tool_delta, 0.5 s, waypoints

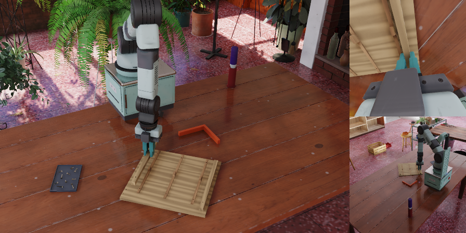R -85 1021 1344, 0 100 0, -96 0 27, 14. Camera 1068, 1 54 84, 100 -2 0

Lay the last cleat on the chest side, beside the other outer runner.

R520514502500501500486
